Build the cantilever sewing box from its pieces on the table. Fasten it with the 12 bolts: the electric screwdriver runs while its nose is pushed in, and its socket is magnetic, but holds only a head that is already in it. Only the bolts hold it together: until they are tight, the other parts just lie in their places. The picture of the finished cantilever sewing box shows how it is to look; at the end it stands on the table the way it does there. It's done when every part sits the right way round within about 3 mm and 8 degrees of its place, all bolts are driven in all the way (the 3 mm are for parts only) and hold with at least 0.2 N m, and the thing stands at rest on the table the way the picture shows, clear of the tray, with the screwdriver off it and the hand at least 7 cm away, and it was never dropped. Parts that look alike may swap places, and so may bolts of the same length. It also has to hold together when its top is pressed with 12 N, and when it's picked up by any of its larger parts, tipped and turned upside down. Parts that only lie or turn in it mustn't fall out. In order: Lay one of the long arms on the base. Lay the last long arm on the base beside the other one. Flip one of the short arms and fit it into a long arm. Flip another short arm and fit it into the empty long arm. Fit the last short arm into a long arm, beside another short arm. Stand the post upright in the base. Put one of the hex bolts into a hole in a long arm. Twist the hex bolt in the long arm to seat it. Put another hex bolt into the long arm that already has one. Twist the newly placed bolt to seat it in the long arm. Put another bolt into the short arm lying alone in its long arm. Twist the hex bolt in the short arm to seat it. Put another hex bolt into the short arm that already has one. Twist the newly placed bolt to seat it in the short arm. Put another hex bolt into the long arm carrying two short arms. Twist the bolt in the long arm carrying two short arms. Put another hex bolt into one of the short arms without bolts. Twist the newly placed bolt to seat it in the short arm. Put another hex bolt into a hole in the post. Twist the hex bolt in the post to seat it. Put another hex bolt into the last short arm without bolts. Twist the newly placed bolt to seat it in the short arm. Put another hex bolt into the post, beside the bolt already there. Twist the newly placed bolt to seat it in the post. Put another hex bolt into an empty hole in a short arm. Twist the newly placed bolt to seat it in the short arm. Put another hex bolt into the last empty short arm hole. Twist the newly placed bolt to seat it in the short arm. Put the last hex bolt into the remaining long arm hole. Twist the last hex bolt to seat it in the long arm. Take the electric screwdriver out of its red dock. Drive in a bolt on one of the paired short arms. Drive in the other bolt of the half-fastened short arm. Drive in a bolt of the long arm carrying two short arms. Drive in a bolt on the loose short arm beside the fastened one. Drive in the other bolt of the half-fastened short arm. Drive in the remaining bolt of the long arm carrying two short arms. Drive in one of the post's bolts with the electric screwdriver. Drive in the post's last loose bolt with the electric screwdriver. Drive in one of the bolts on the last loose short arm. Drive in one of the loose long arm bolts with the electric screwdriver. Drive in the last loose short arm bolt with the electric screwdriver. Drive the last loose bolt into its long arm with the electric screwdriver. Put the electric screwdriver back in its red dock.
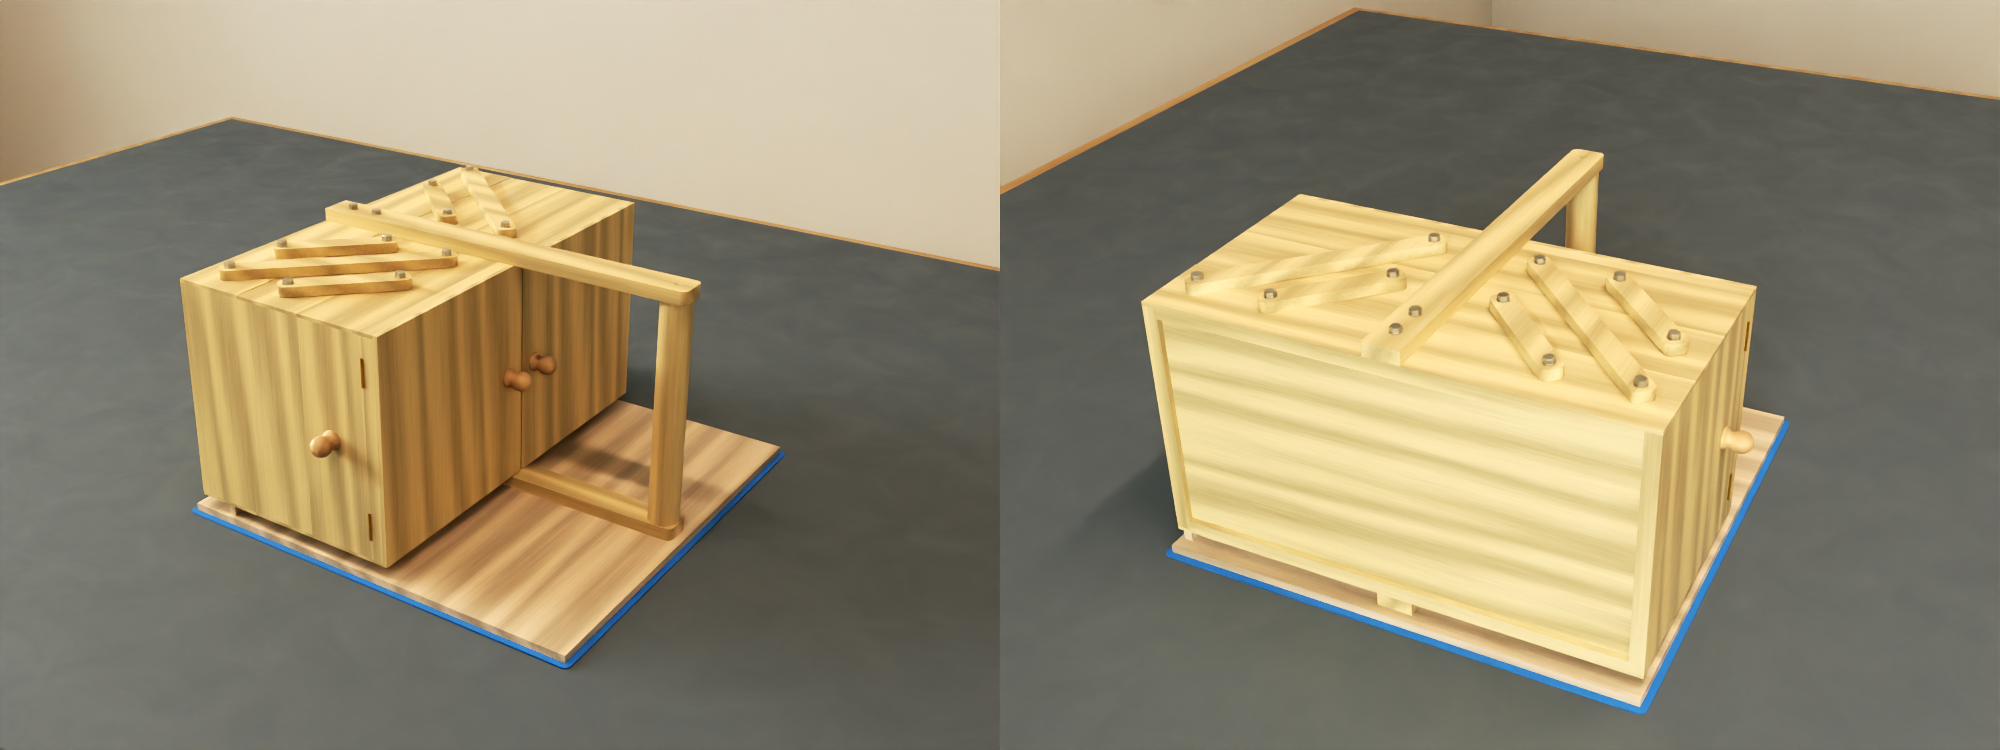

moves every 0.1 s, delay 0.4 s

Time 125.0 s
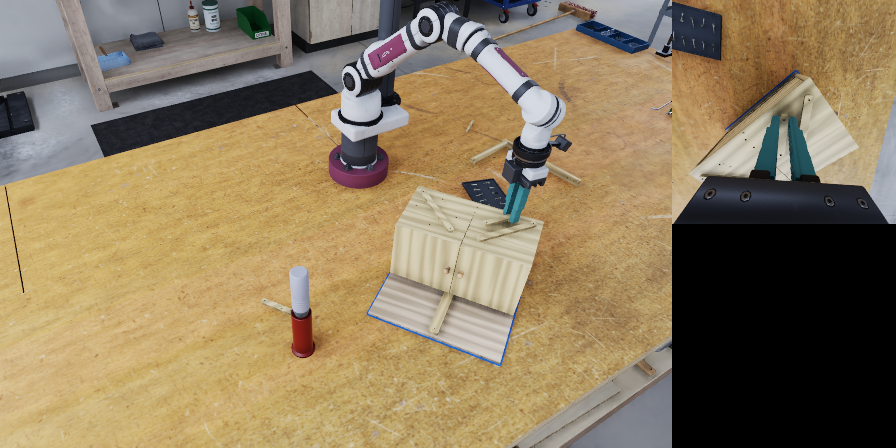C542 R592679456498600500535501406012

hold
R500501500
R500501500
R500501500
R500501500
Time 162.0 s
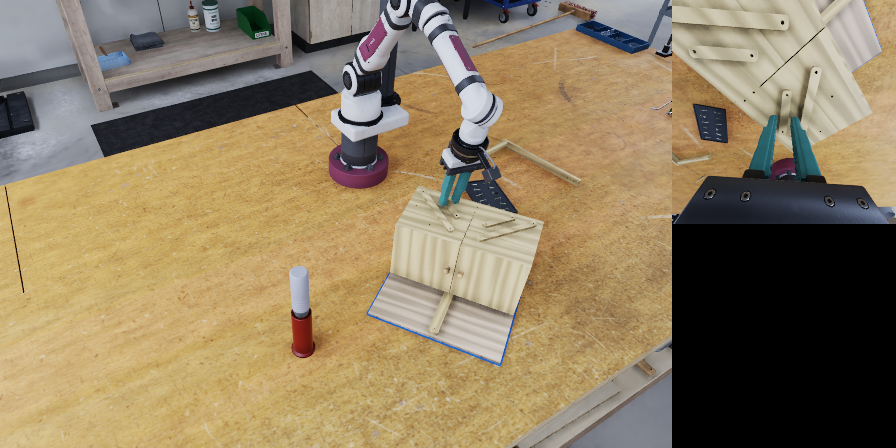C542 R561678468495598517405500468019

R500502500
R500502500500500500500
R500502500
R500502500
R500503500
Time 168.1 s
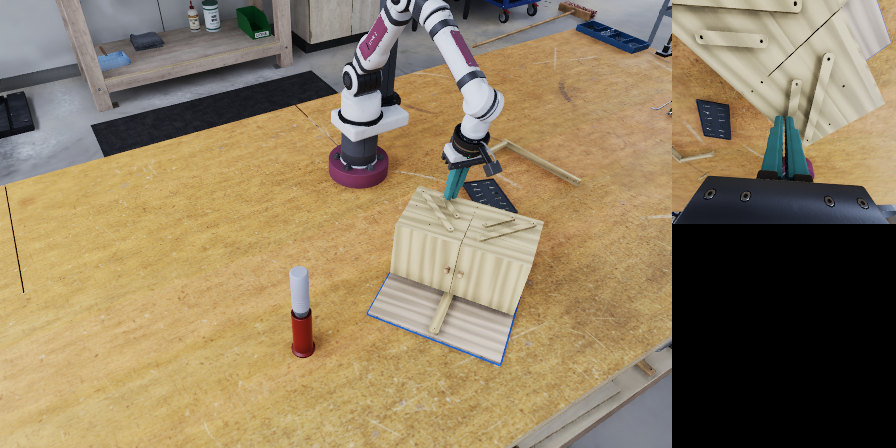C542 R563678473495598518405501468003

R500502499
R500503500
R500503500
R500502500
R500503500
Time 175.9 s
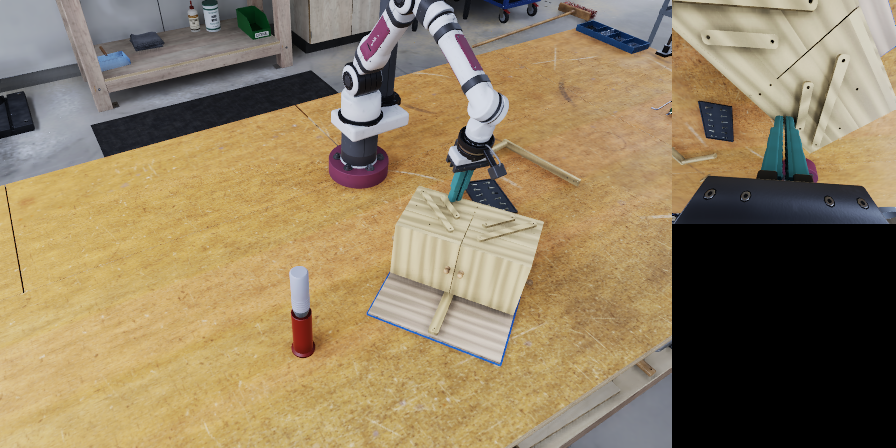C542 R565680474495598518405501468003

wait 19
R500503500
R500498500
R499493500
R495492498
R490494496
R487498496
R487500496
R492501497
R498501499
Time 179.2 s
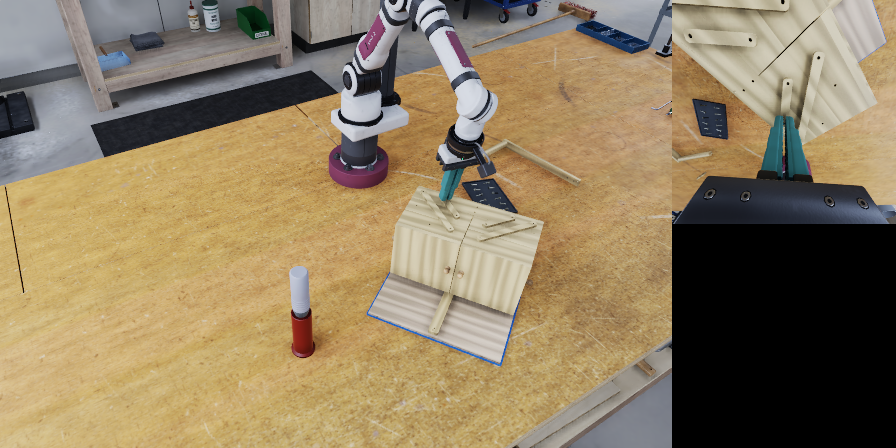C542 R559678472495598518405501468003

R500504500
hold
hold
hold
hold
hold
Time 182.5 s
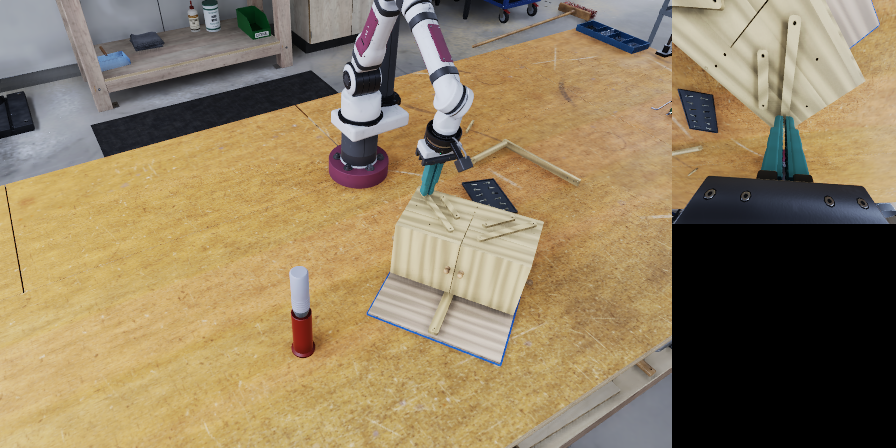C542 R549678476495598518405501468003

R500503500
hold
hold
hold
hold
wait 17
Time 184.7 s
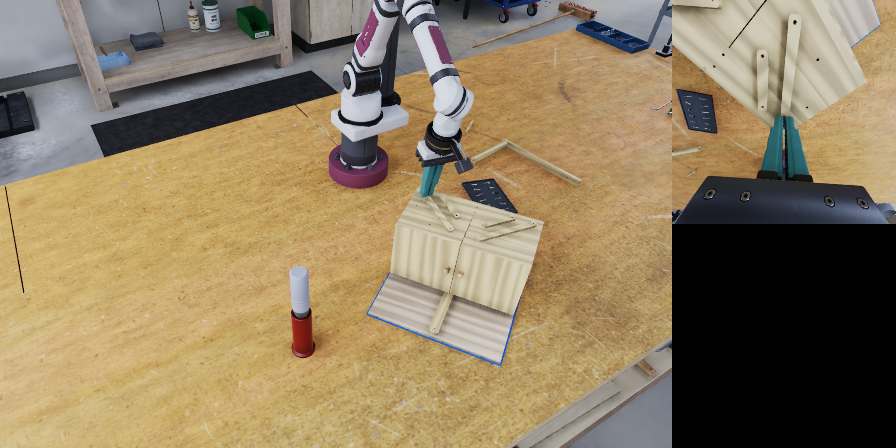C542 R549679476495598518405501468003

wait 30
R500499500
R501491500
R505487496499500500518
R513488488498500499500
R520494482
R523501480
R520506484501500500500
R514509490501500500500
R507509495501500500500
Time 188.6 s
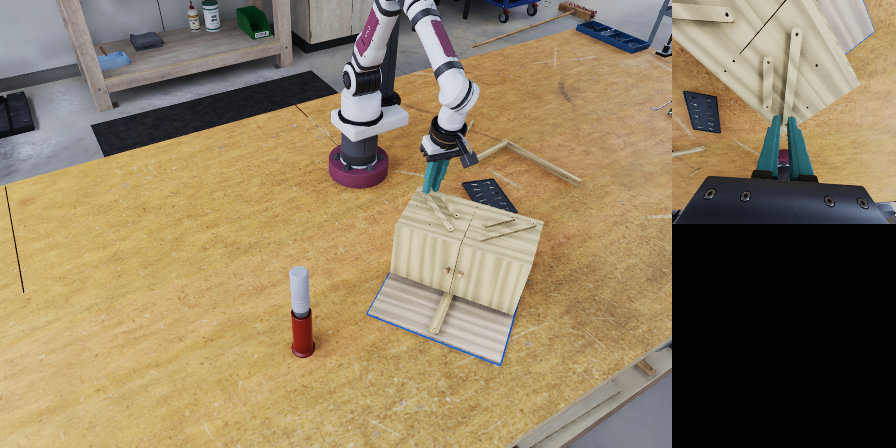C542 R552674474495598517405501468016

hold
hold
hold
hold
hold
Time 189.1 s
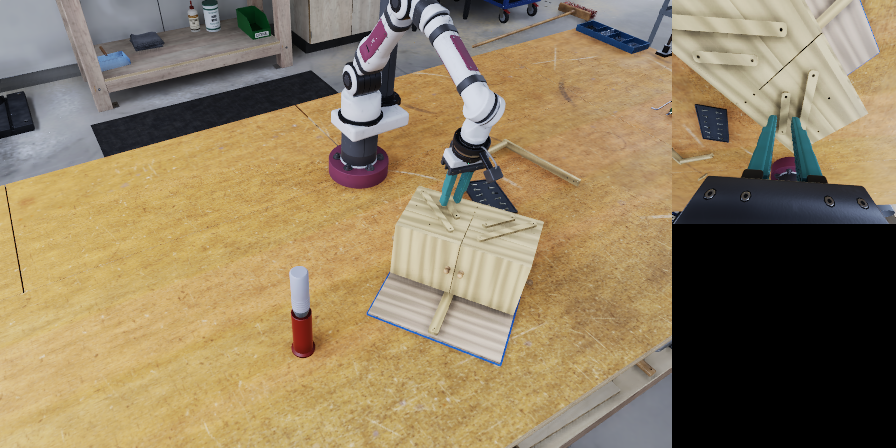C542 R561677467494598519405501468021

R501502499
R501505499
R500507500
R500507501
R500504500
hold
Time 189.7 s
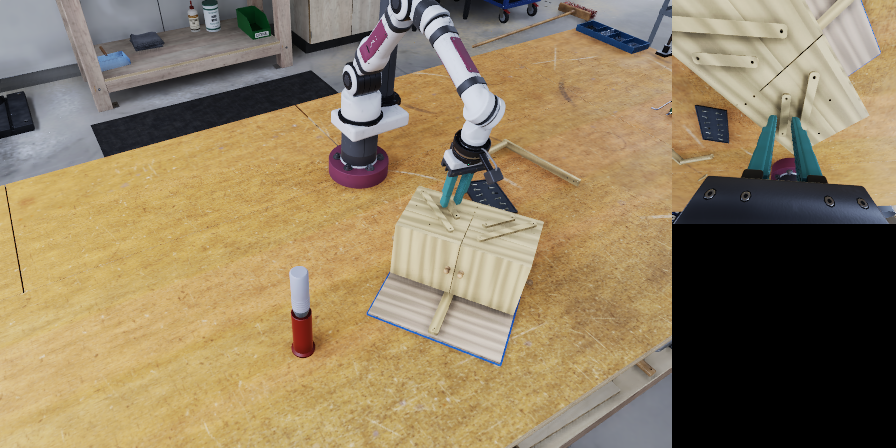C542 R561678466495598518405501468021

R500500500500500500479
hold
hold
R500500500
hold
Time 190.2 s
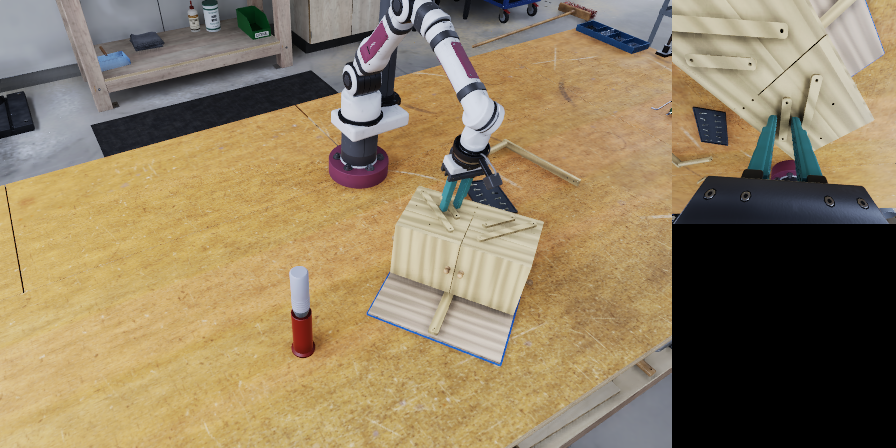C542 R561680466495598518405501468021

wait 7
R498495500499500500500
R495487499
R486485495499500499500
R472490489499500499500
R467498488
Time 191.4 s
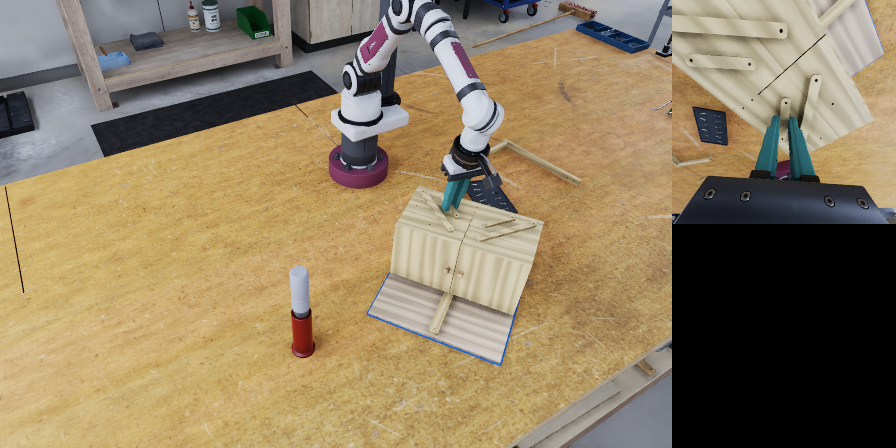C542 R561680466495598518405501468011

R473505490501500502500
R483509494
R493510497
R498507499
R500503500500500500500
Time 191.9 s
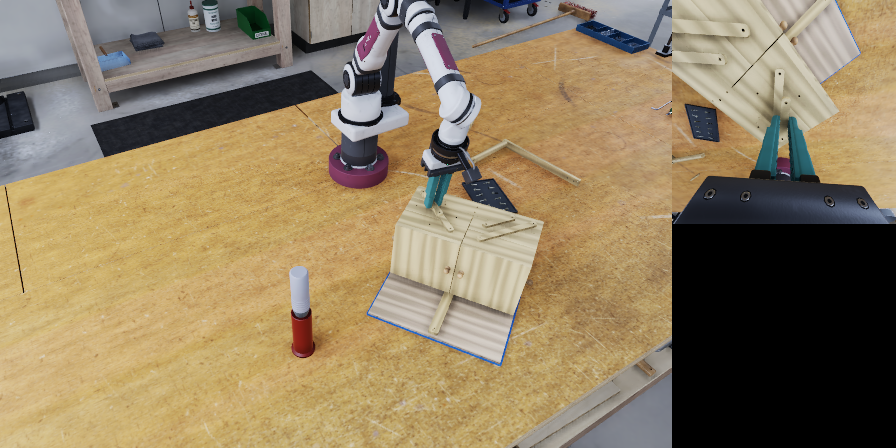C542 R551675463497599517405502468011

hold
R500500500
hold
hold
hold
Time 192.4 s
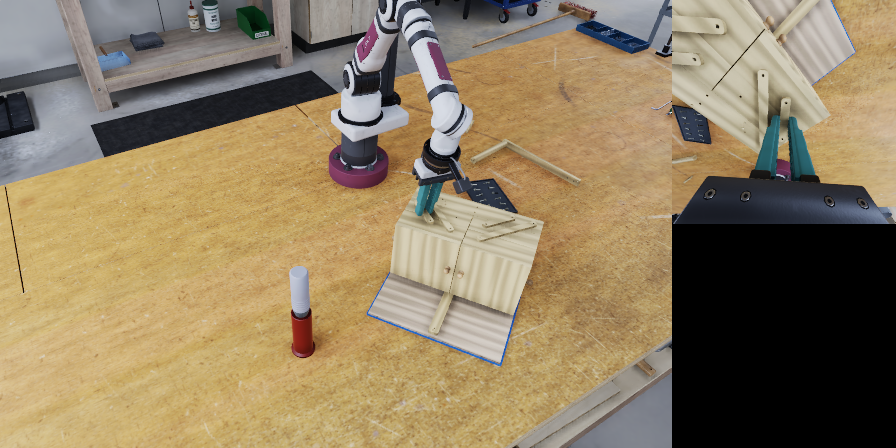C542 R546679461495598518405501468011

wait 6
R500501500
R500502500
hold
R500501500
R500501500
R500501500
R500501500
R500501500
R500501500
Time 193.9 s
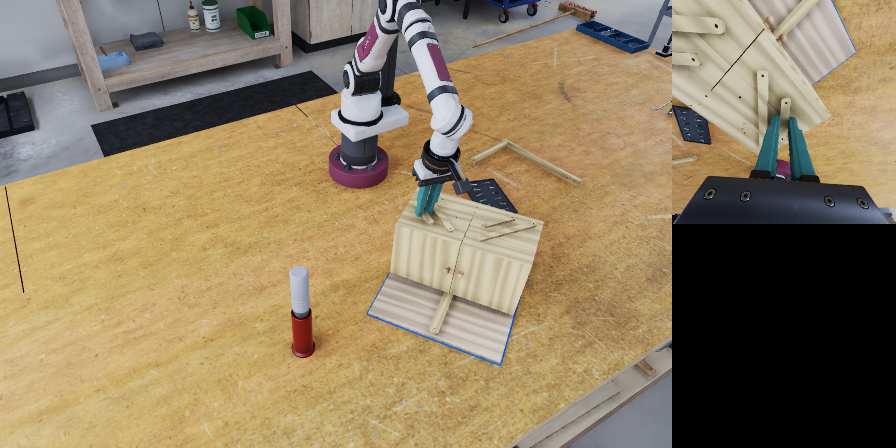C542 R546679461495598518405501468011

hold
R500500500500500500514
R500500500500500500507
hold
hold
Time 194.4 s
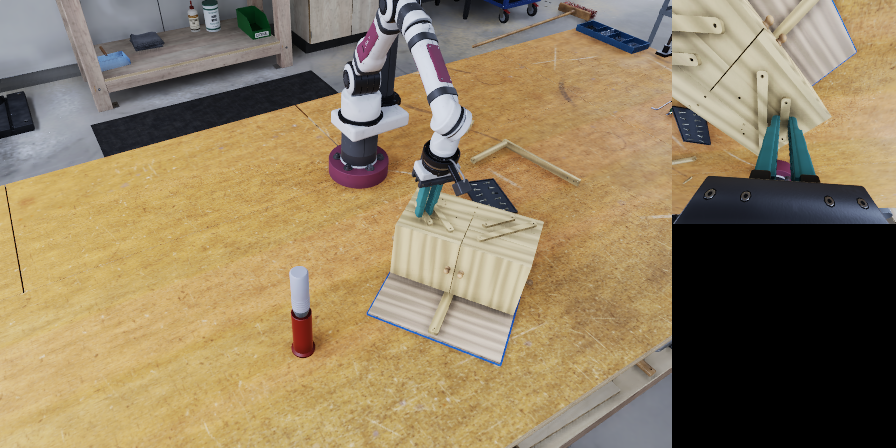C542 R546680461495598518405501468011

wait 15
R500500500500500500491
hold
hold
hold
hold
hold
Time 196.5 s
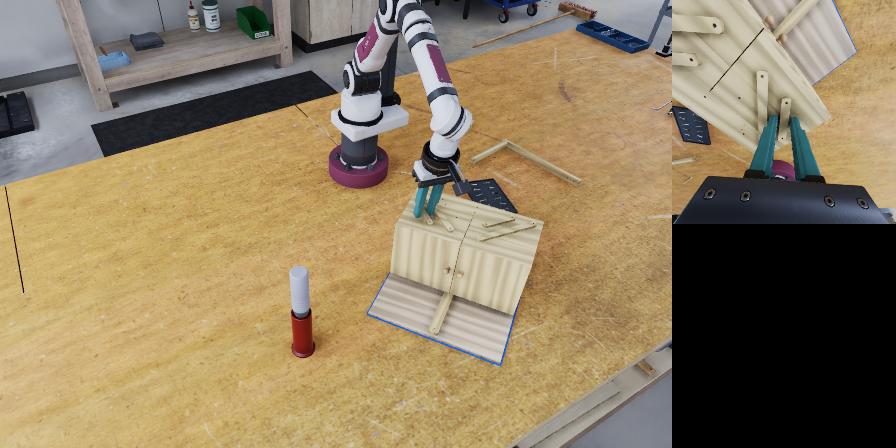C542 R546680461495598518405501468018

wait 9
R500500500500499500500
R499500500
hold
hold
hold
R500500500500500500507
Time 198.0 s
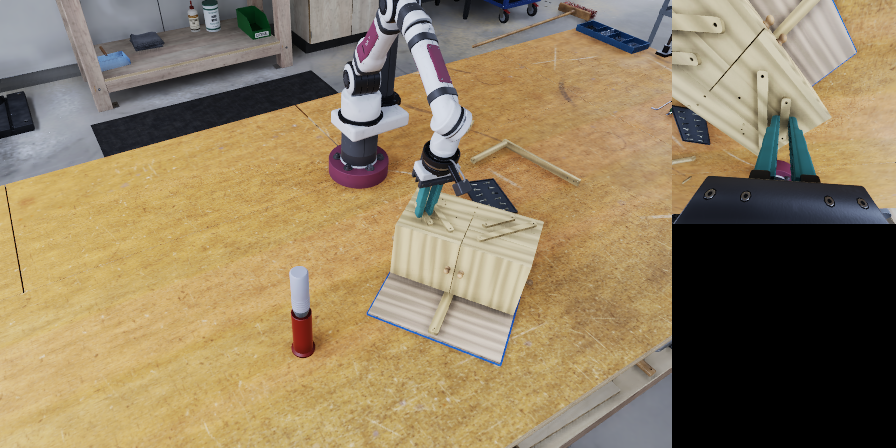C542 R546680461495598518405501467012

hold
hold
hold
hold
hold
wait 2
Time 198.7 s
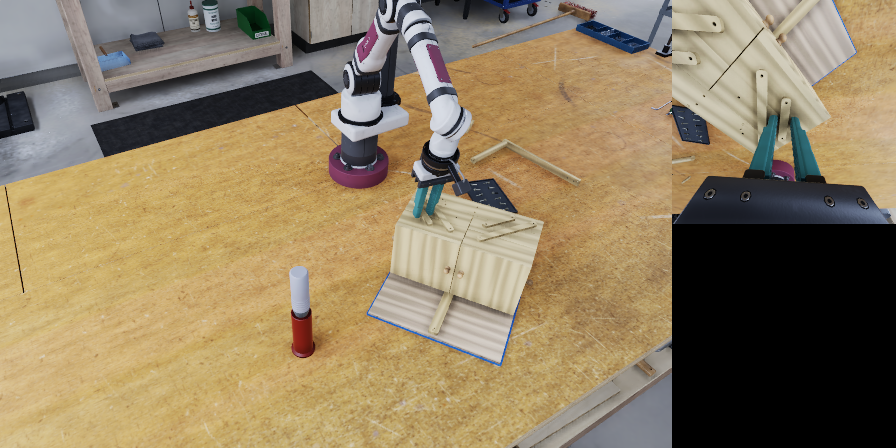C542 R546680461495598518405501467019

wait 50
R501498500
R502490500499499500500
R506483501498498499500
R518482505497493499500
R530485510497487498500
R536489513496484498500
R538493514496483498500
R538495516498482497500
R538497518498482497500
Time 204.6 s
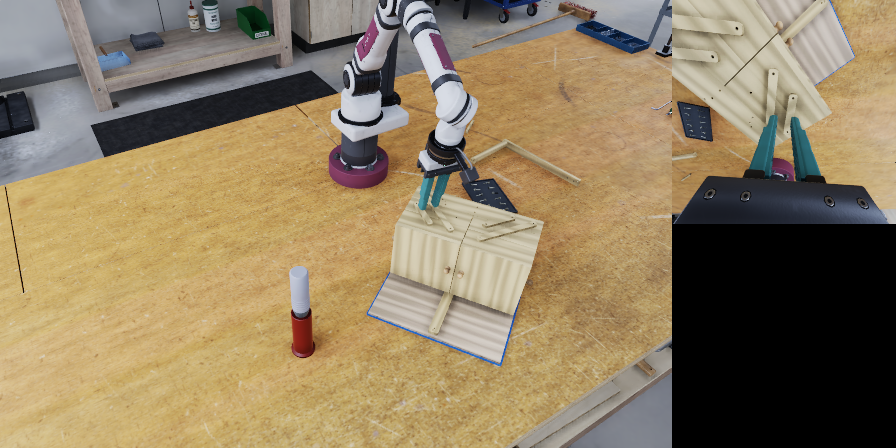C542 R550674462495599514407501462019

R538497520498482497500
R538498522498482497504
R538498524498482497500
R537499527499483497500
R537500528499482497497
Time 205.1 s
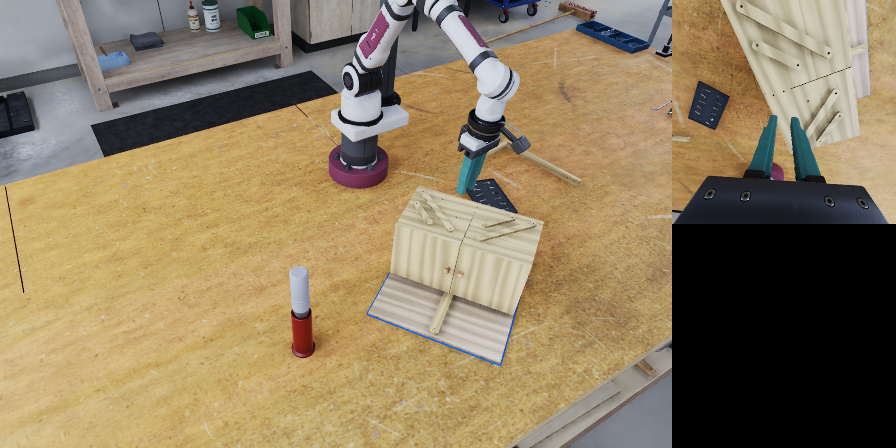C542 R570670470495600506424500434019

R536500530499482497500
R534501532499482497500
R533502534499482497500
R532502537500482498500
R531502538500481498500
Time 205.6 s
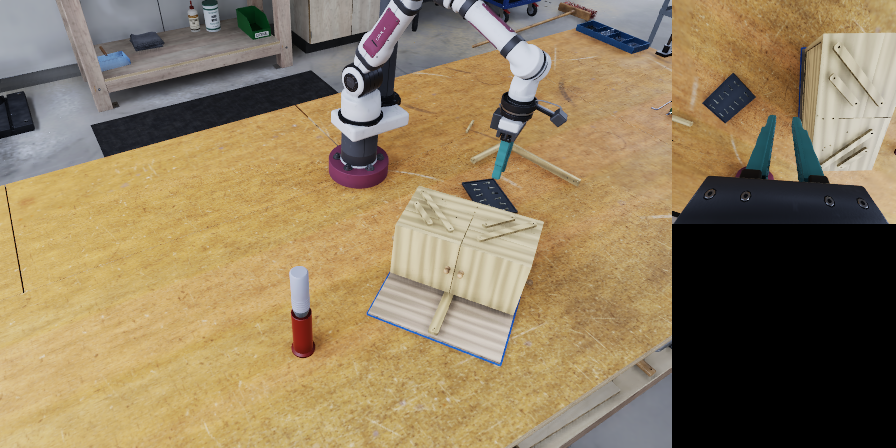C542 R591669484498600501451499413021

R530503539500481497500
R529504541500482497500
R527505543500482498500
R525505544500482498500
R522506545501482498500
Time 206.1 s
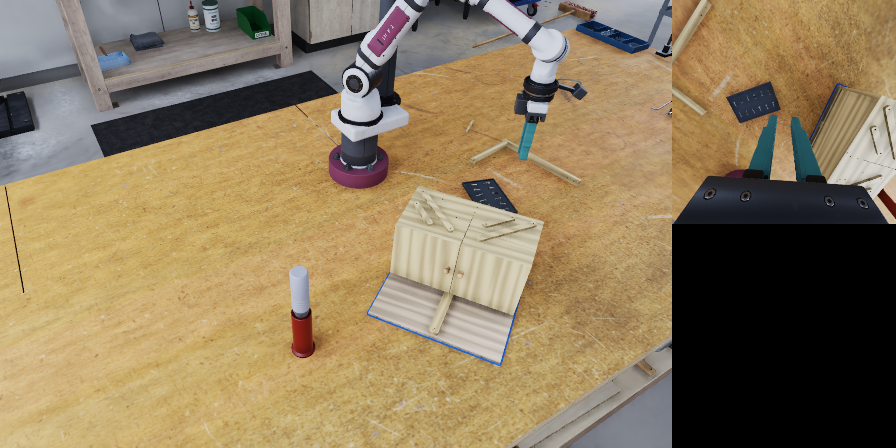C542 R609670503501600498484498401020

R520508546501482498500
R519509548500481498500
R517510550500481498500
R514511551501482499500
R512512551501482499500
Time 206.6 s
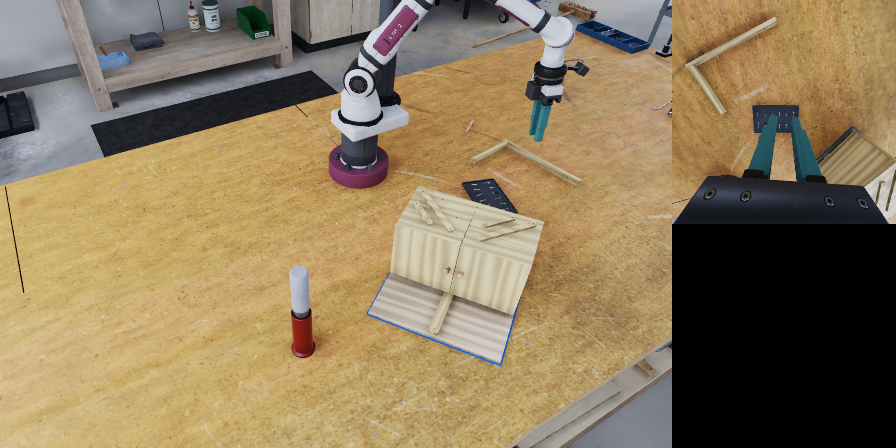C542 R623672526505600498518497402020

R510514551501482499500
R508516552501482499500
R505518551501482500500
R502519550501482500500
R499522548501483500500
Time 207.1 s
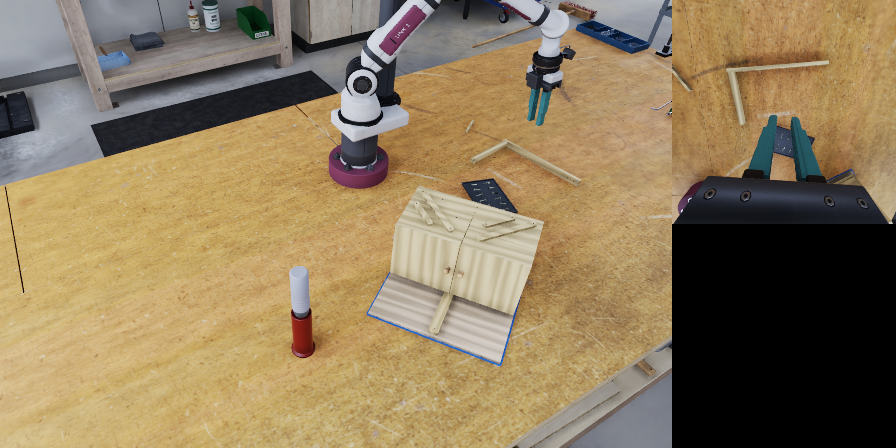C542 R631678553507600498551495414020

R498526547501484501500
R496531544500486502500
R495535539500487503500
R496538531500490503500
R497538522500494503500
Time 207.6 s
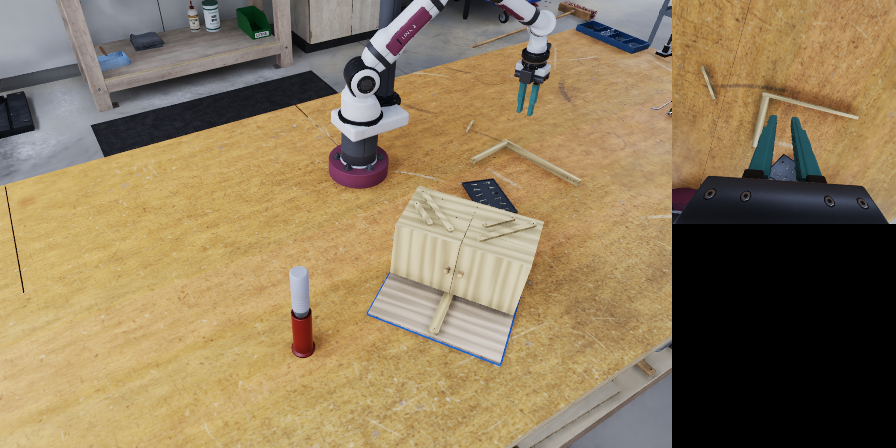C542 R633688581507600500577495436020

R498532512500497503500
R499523505500498502500
R500512502500500501500
hold
hold
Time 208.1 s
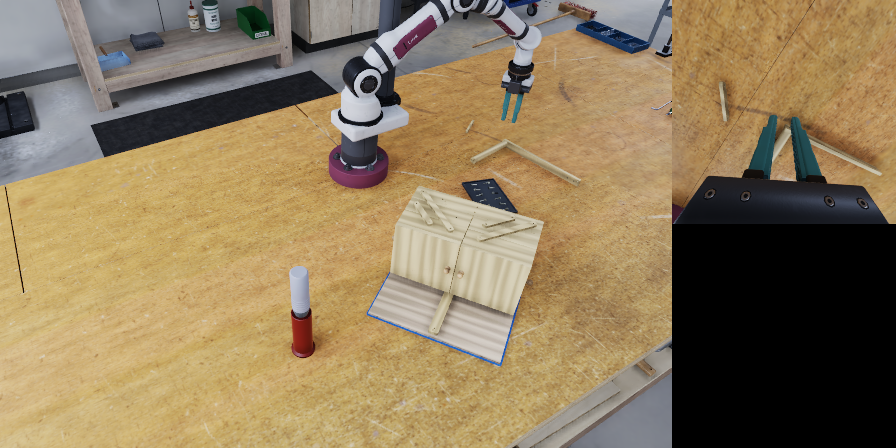C542 R632705599502600500588498452020

hold
hold
hold
hold
hold
hold
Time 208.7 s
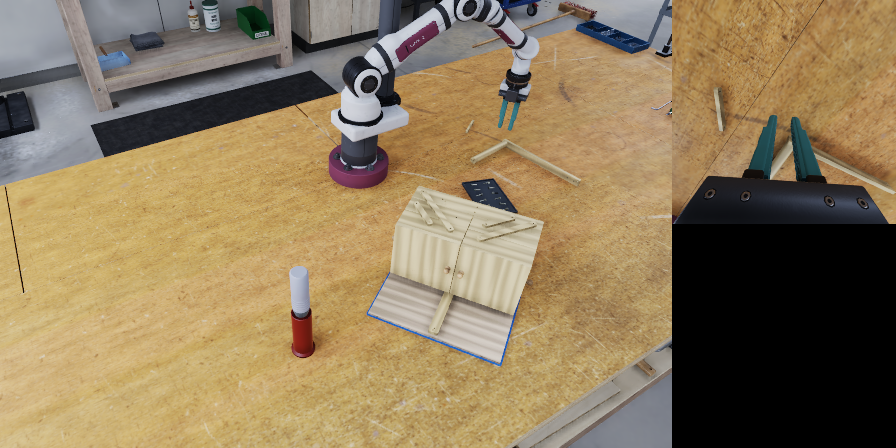C542 R631713601499600499589501454020

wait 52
R499500500
R492500505
R482500511
R472499516
R464499520
R460499523
R458499524500499501500
R457500524
R458500523
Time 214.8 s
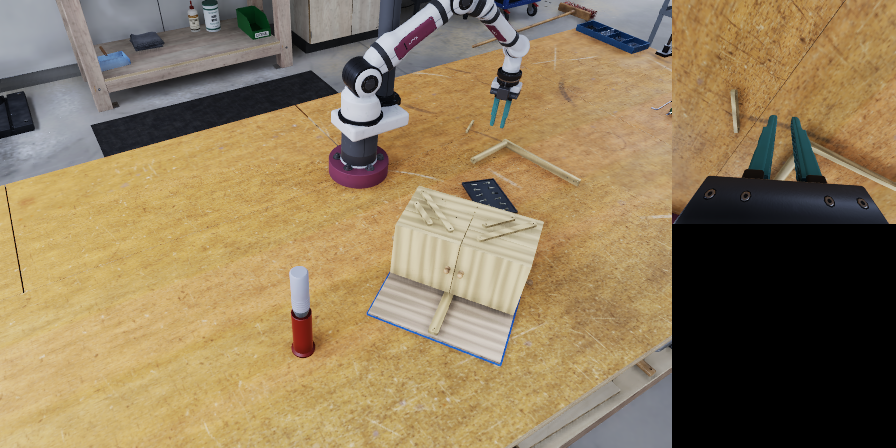C542 R626713604499600499589501454020

R461500522
R465500521
R473500516
R482500511
R492500506
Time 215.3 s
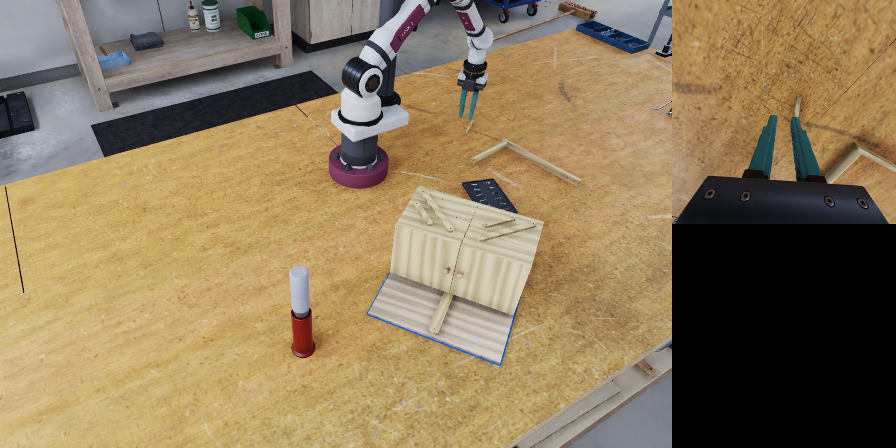C542 R601713618499600499589500455020

hold
R499500500
hold
hold
hold
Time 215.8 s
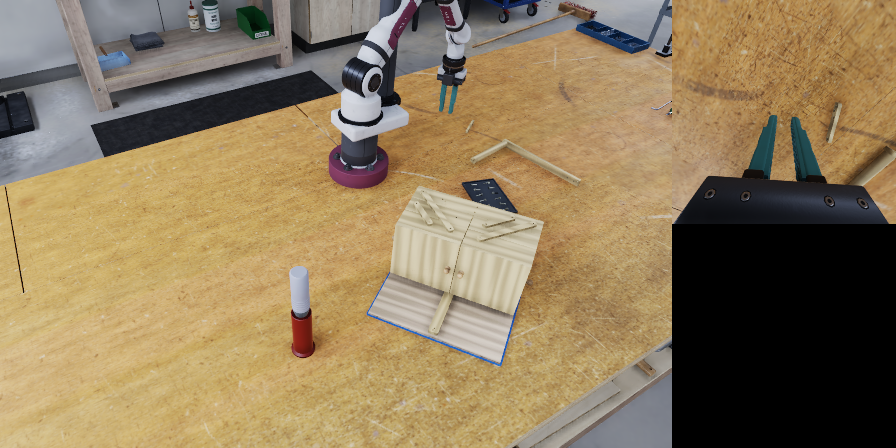C542 R588713625499600499589500455020

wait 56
R501500500500500500510
R507499496
R516498489501500499516
R526499482
R533501478
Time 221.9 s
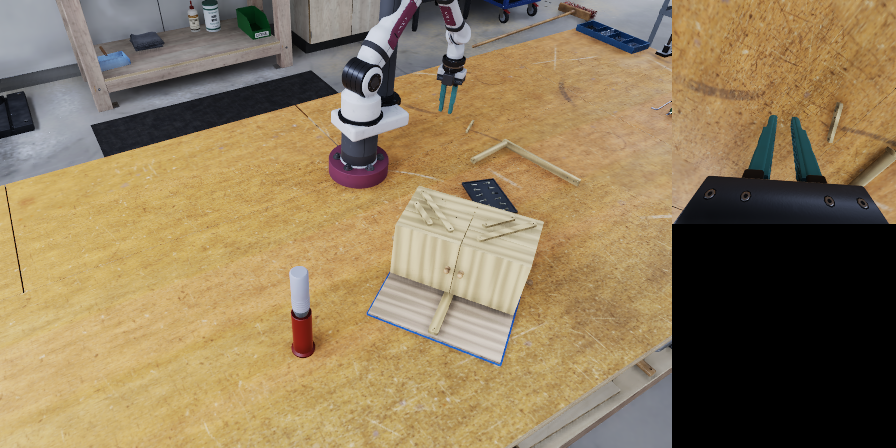C542 R588713625498600499589501455020

R530505481
R520511487499500500500
R510513493
R504513497
R499509501
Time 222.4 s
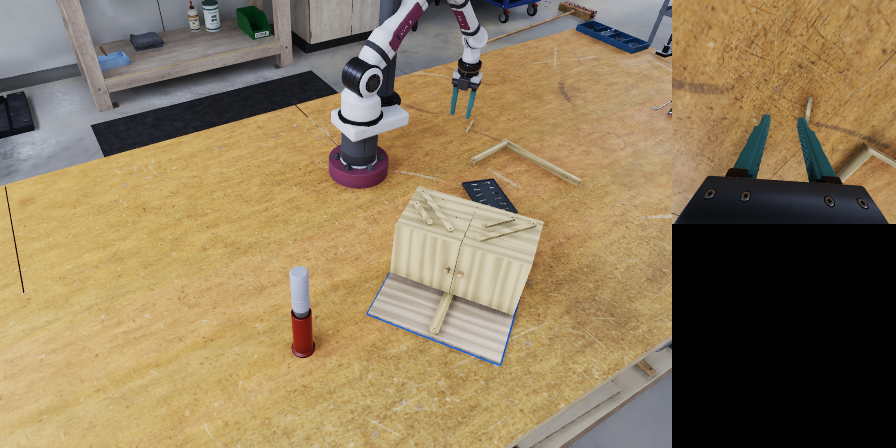C542 R601713617499600500589501455039

R496504502
R495500502
R495498503
R494498503
R494498503
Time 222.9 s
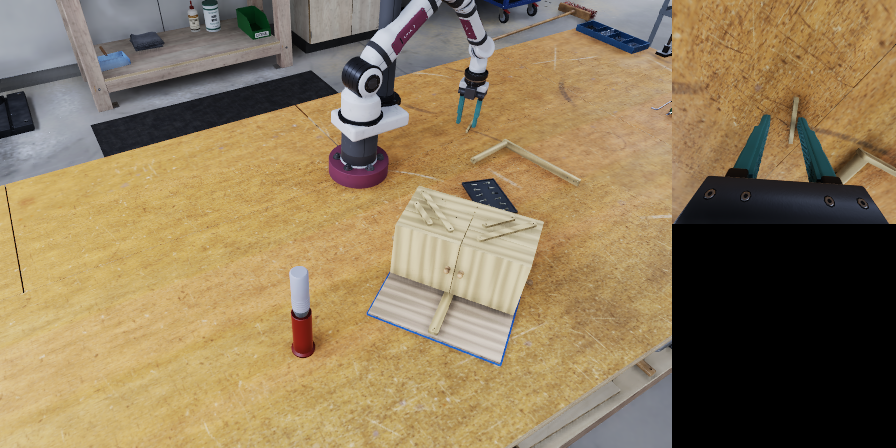C542 R604718615499600499589501455039

R497495502
R500492500
R505490499
R510489498
R509492498
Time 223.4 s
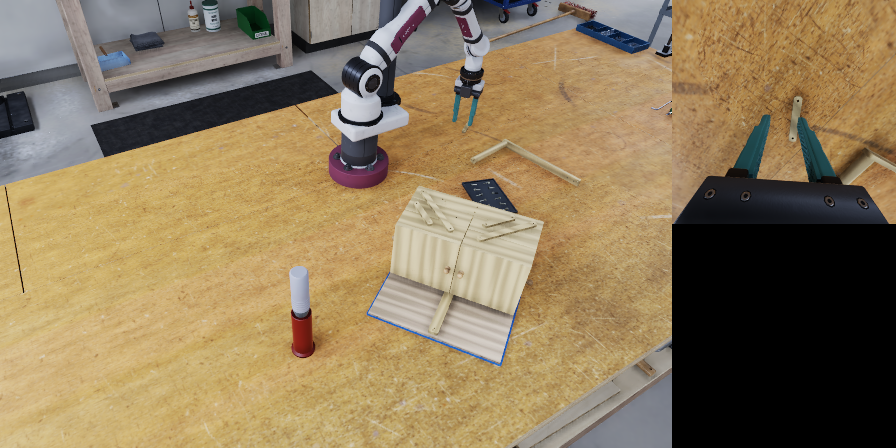C542 R601717617499600499589501455039

hold
R501500499
hold
hold
hold
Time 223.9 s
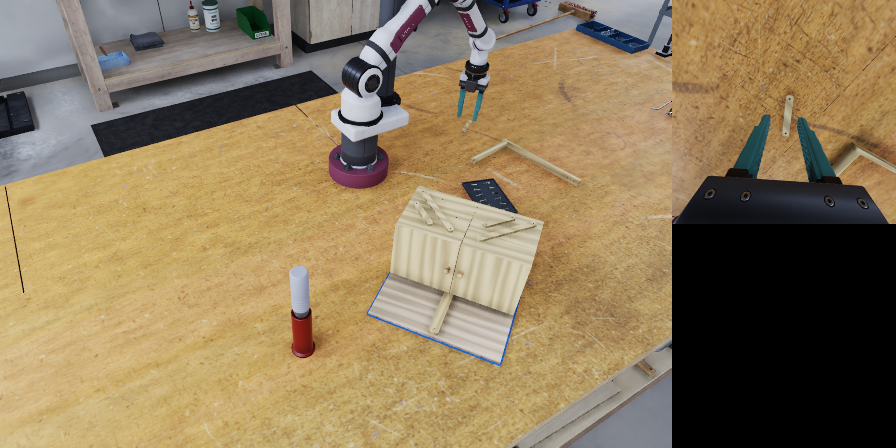C542 R604713616499600499589501455039

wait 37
R500501500500500500482
R501507498
R502513497
R502513497
R501512497
R500510498
R500508500
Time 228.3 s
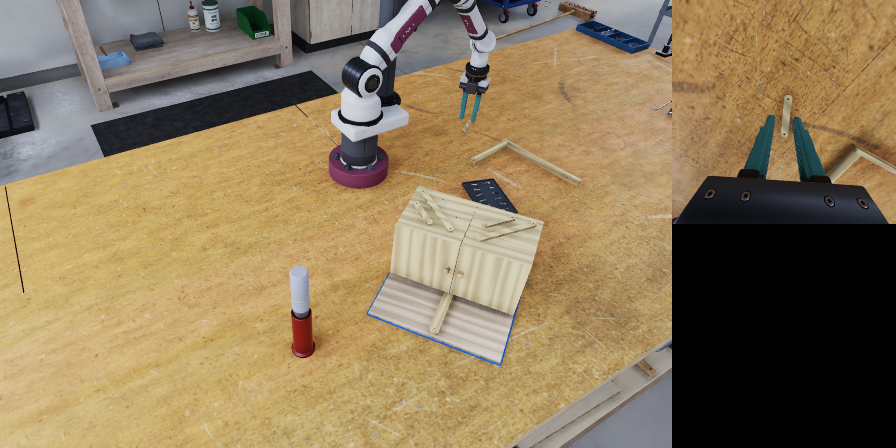C542 R605714615499600499589501455026

R500504500
R500501500
hold
R500501500500500500478
hold
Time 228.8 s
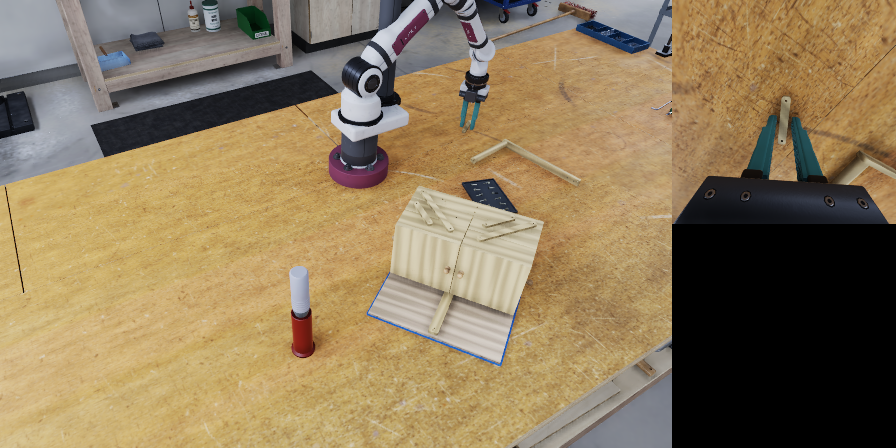C542 R605721614499600499589501455021

hold
hold
hold
hold
hold
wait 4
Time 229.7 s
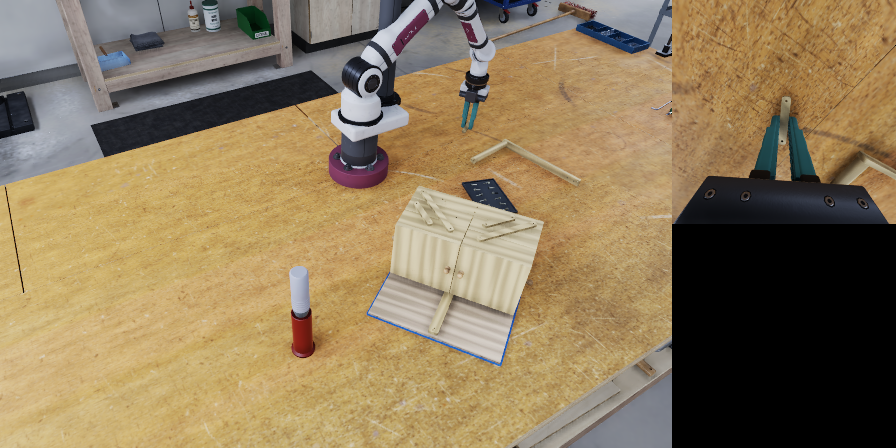C542 R605721614498600499589501455012

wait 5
R500497499
R502489496500501499500
R505482489
R510479477500499499500
R514480465500497500500
R516481458499494500500
R515482455499492500500
R513483453498491500500
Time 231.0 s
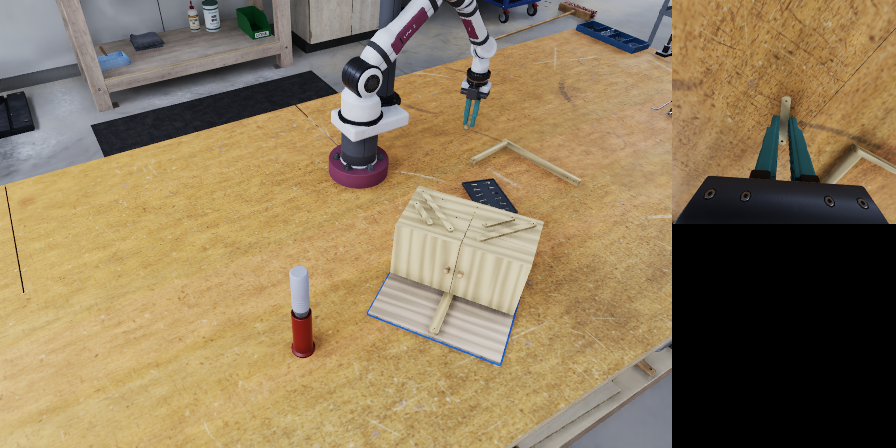C542 R606717613500600500589500454011

R511483452498491500500
R509484450498491500500
R506485450498492500500
R504486449498492500500
R501487449498493500500
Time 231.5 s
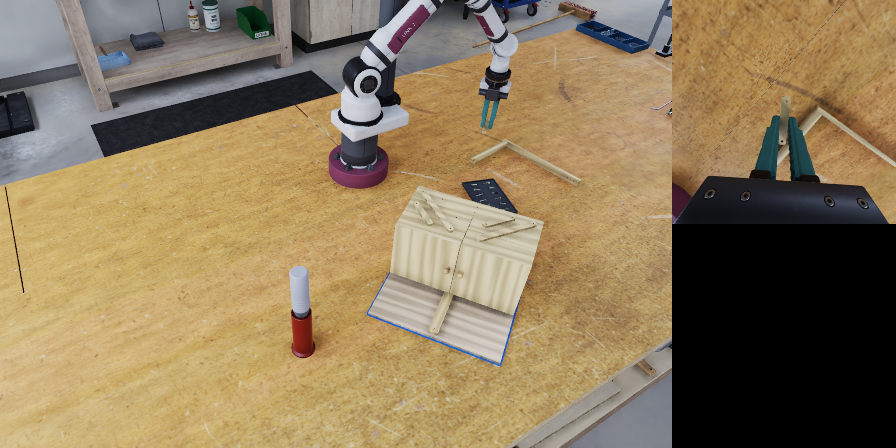C542 R614706590500600500594500465011

R498488450498493500500
R496487449498493501500
R494488449498494501500
R492488450498494500500
R489489451498494500500
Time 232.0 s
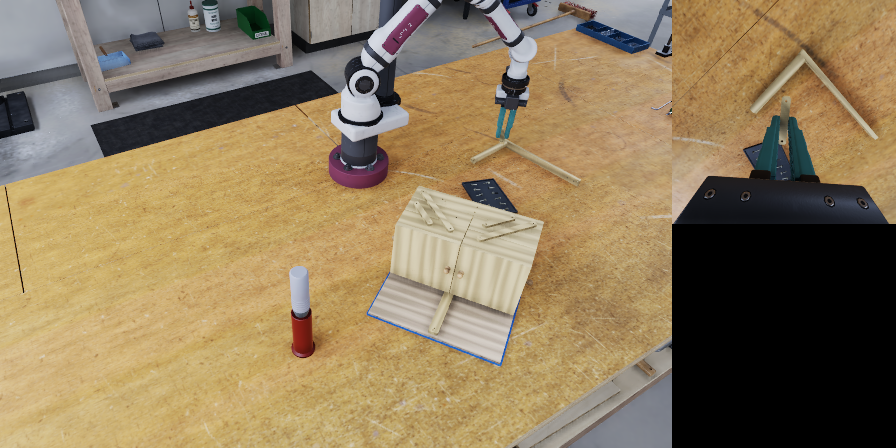C542 R617697562501600500598499479011

R487489450498494500500
R485488451498494501500
R482488452498494501500
R480489452498494501500
R478489453498494501500
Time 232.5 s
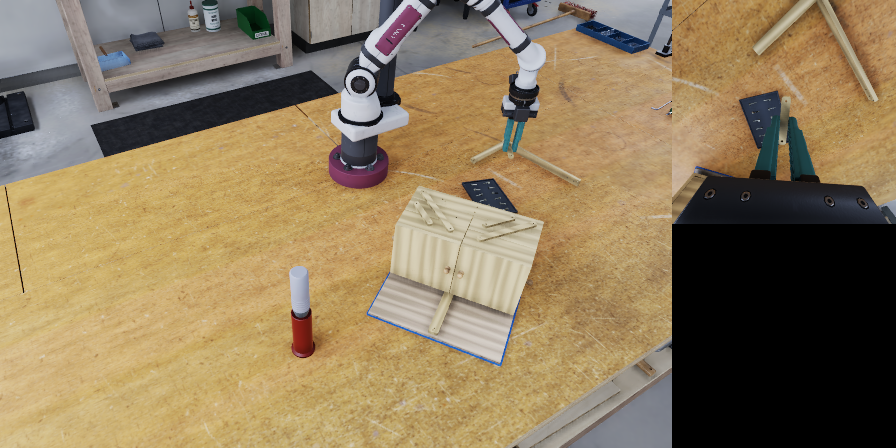C542 R614691535502600499600498491011

R476490454498493501500
R474490455498493501500
R472490457498493501500
R469490458498493501500
R466491461499492501500
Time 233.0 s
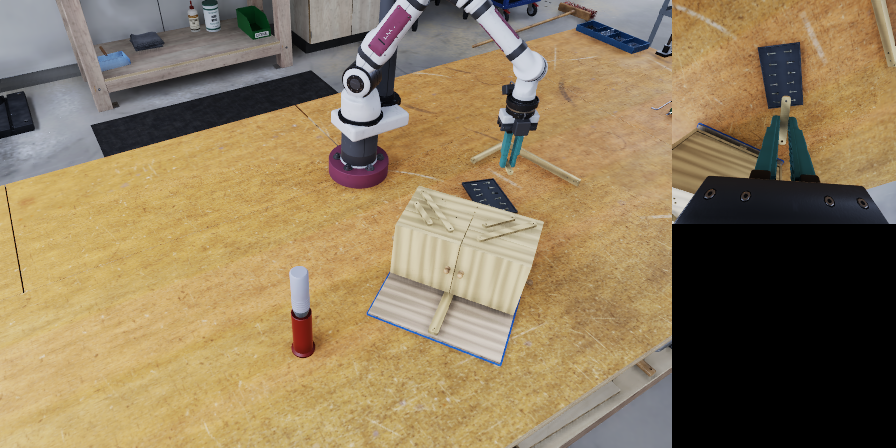C542 R605685511502600498600498502011

R464492463499491502500
R463493465498491502500
R462494467499491502500
R461495469500492502500
R464499473500494502500
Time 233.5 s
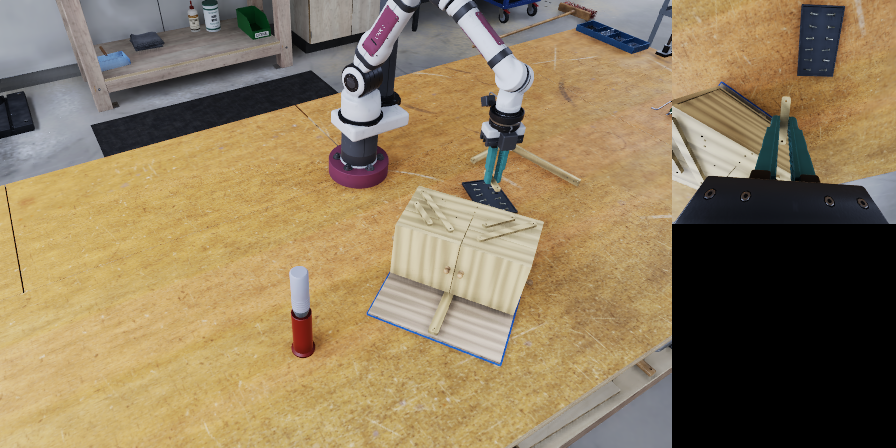C542 R588679486503600497599498517011

R471503481500497502500
R480506488501499502500
R490508494
R497507498
R500504500
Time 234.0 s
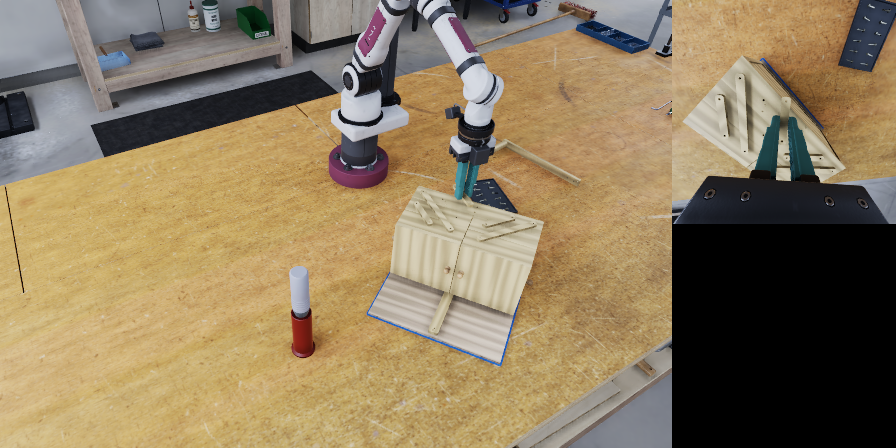C542 R568676469502600498595499532011

hold
R500500500
hold
hold
hold
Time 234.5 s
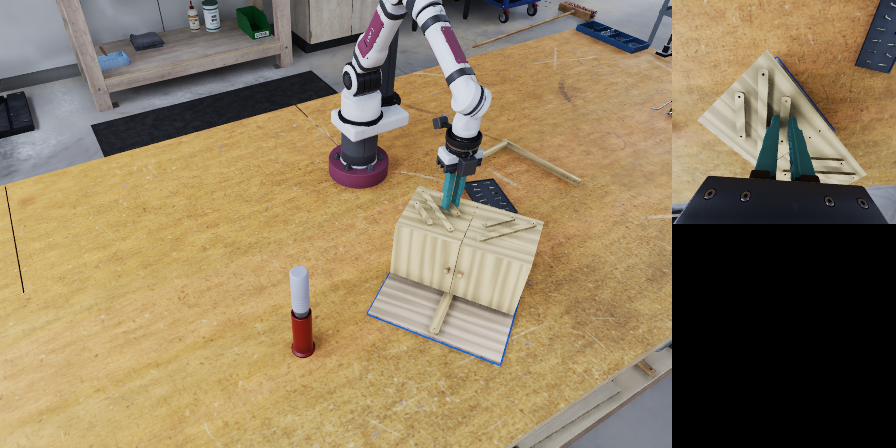C542 R562679466500600499595500532011

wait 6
R500501500500501500500
hold
R500501500
R500501500
R500501500
R500502500
hold
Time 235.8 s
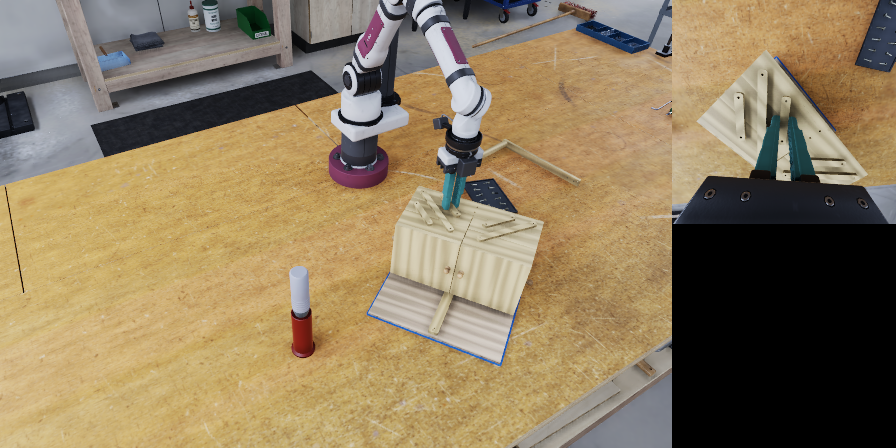C542 R562680466500600499595500532011

R500501500
R500501500
hold
R500501500500500500514
R501501500500500500508
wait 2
